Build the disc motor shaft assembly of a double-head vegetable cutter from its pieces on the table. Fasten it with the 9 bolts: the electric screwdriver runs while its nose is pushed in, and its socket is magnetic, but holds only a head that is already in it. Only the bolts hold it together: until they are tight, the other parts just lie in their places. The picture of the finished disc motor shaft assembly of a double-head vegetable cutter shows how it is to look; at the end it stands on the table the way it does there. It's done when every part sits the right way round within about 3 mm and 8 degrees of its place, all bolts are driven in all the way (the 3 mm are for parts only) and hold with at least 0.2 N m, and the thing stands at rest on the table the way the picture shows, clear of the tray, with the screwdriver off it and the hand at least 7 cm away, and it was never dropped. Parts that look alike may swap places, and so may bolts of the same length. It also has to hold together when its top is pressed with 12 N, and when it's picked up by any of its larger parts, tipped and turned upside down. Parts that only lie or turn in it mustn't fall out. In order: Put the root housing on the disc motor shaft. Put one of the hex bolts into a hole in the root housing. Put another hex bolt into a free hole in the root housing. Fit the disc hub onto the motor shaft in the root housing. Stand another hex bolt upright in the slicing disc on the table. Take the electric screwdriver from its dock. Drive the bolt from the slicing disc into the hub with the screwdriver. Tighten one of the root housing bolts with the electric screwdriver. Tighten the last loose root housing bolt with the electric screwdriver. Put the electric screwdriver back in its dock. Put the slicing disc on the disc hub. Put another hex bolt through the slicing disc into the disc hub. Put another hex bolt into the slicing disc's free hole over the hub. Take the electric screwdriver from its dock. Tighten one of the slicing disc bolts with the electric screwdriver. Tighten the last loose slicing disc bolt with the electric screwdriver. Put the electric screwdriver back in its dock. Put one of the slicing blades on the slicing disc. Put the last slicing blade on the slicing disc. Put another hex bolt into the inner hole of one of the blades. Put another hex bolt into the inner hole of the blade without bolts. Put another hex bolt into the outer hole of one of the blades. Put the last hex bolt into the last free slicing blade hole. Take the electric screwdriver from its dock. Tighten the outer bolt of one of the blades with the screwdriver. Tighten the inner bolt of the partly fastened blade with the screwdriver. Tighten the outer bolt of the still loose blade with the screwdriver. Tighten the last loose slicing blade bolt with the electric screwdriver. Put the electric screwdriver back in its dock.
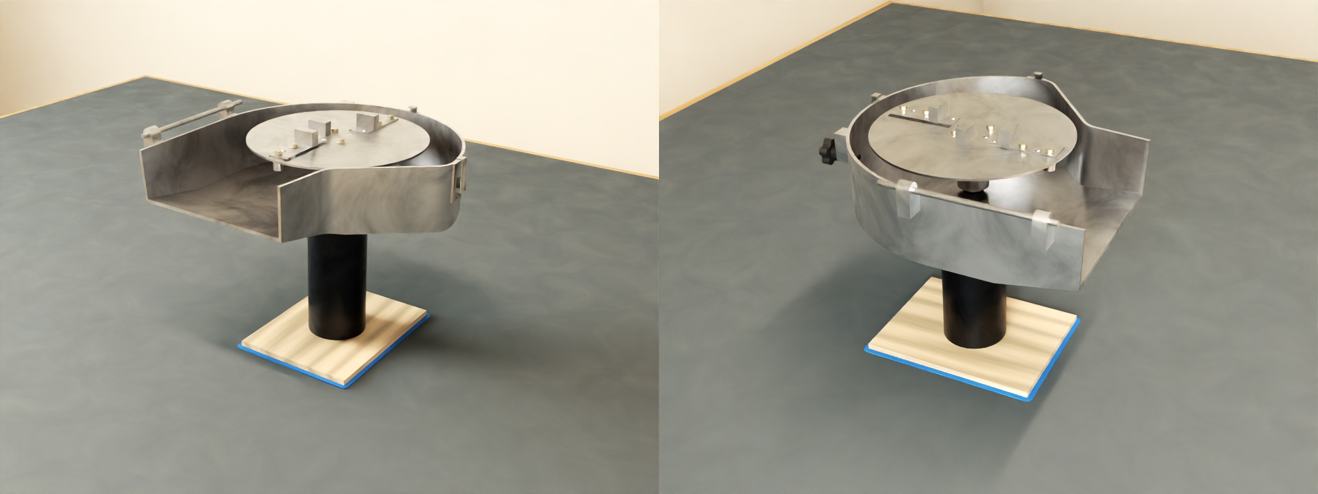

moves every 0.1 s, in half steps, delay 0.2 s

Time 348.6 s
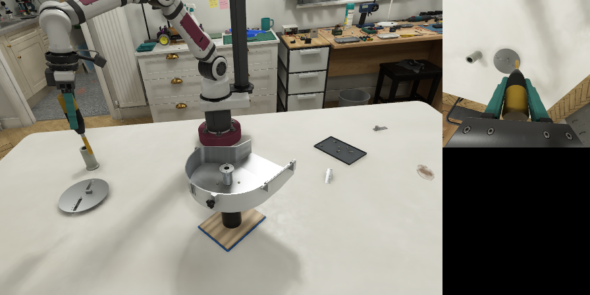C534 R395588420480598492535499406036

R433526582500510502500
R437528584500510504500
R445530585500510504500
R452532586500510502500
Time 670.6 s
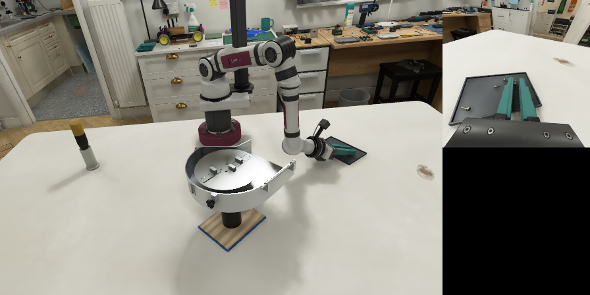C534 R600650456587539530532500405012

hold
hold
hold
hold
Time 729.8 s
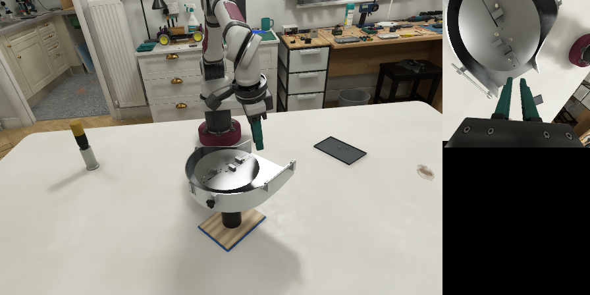C534 R511601397513597522485480597016

R583540553494530519500
R579544553492530517500
R574548552492530515500
R573552554489532513500
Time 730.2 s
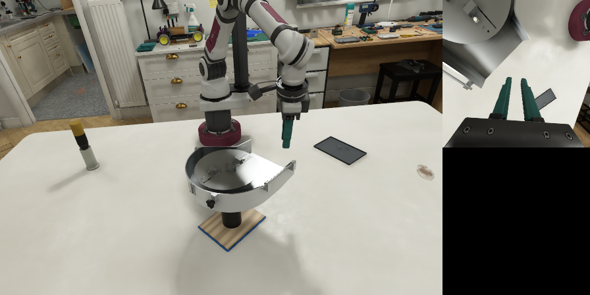C534 R531609410500598519513481597020

R573554556487532512500
R569554558487530508500
R568556563488528503500
R566558565488526501500
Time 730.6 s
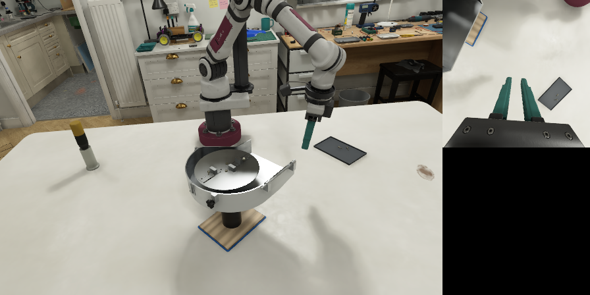C534 R548620422492599512537492593020

R564558565490526499500
R562556567490526497500
R563550571491524495500
R563544575493522493500
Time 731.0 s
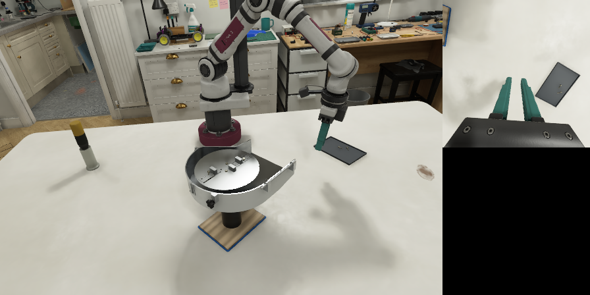C534 R562632436491599504555502584020

R564542579495520493500
R564540579497516490500
R560536570499512488500
R555532554501508488500
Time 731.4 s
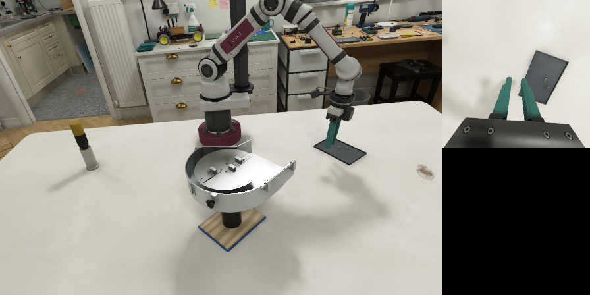C534 R576642453494600499568505573020

R543528537501504490500
R529522521501500492500
R515510508
hold
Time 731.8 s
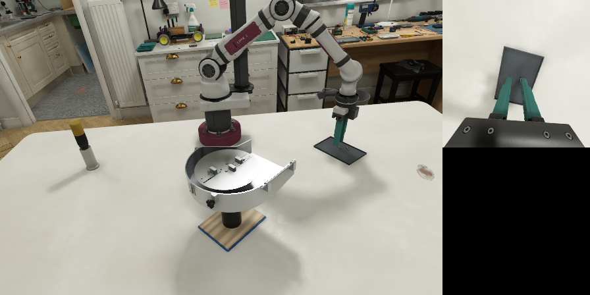C534 R588649465500600498573501569020

hold
hold
hold
hold
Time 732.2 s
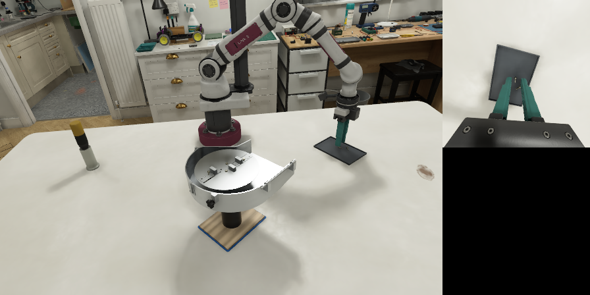C534 R590651466502600498572500569020

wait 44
R500502500500500500492
R498508500
R496514500500498500500
R498514498
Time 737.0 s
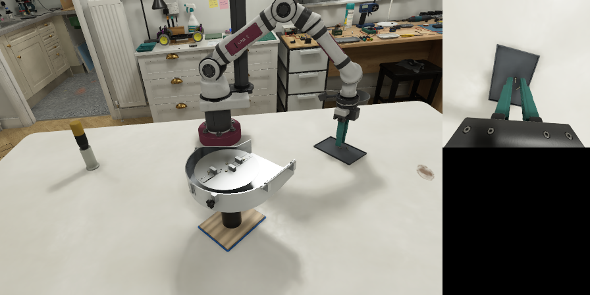C534 R590651466502600498572499569012

R500510498
R500508498
R498508500
R498508500
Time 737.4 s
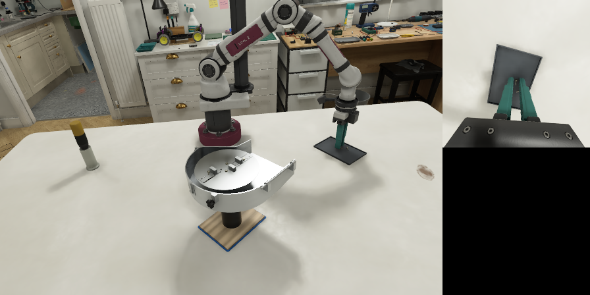C534 R589654466502600499572499570012

hold
R500502500
R500502500500500500488
hold
hold
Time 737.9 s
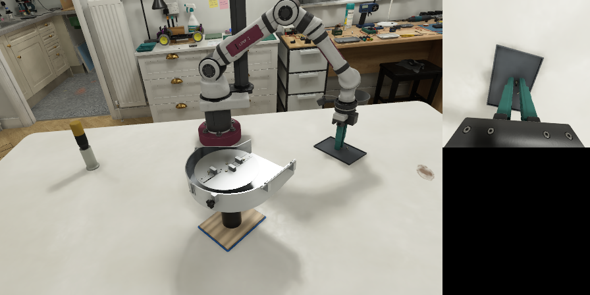C534 R589655466502600499572499570012

hold
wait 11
R500498498
R500492498
R500488500500492500500
